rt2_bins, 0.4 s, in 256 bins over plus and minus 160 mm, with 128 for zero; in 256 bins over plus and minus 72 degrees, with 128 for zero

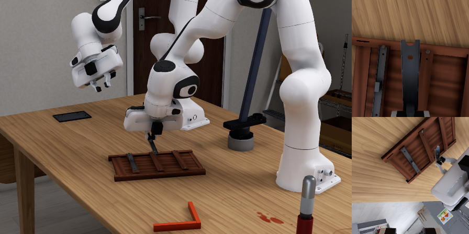R 476 -221 258, 1 62 -79, -54 66 52, 28. L 396 -20 114, -1 -32 -95, -96 26 -7, 7. Camera 1359 1529 774, -54 -78 -31, -83 56 2

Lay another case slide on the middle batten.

0 127 101 124 106 136 112 165 116 123 112 152 127 120 255
